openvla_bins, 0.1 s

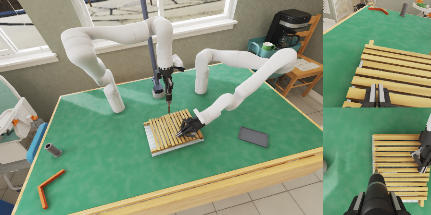R 36 -109 813, 12 68 72, 28 68 -68, 36. L 109 151 849, -78 58 24, -38 -74 55, 3. Camera 795, -10 -69 -72

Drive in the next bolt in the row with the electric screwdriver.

126 129 128 129 130 126 80 128 128 128 128 128 128 21
